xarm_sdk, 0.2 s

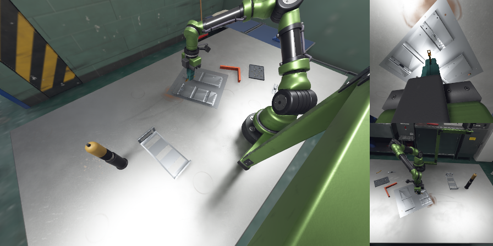R 443 50 83, 0 0 -100, 100 -5 0, 3. Camera 31 455 531, 39 -35 -85, -66 -75 0
arm.set_servo_cartesian([443.2, 50.3, 83.1, 179.9, -0.2, 87.1])
arm.set_gripper_position(27)

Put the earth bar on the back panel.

arm.set_servo_cartesian([470.9, 8.6, 69.9, 179.8, -0.1, 99.6])
arm.set_gripper_position(0)
